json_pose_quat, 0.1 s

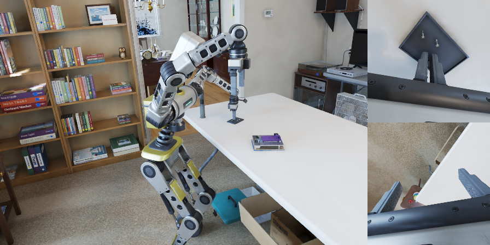R 442 -231 1277, 0 1 -100, 0 100 1, 110. L 179 674 782, 0 0 -100, 12 -99 0, 6. Base. Camera 718 -1309 1580, -41 83 -37, 91 41 -8
{"right": {"position": [0.442, -0.231, 1.277], "rotation": [0.001, 0.002, -1.000, -0.003], "gripper": 0.110}, "left": {"position": [0.179, 0.674, 0.782], "rotation": [0.001, 0.998, 0.062, 0.001], "gripper": 0.006}, "base": [0.000, 0.000, 0.000]}

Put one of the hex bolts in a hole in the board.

{"left": {"position": [0.186, 0.668, 0.806], "rotation": [0.010, 0.998, 0.054, 0.009]}}
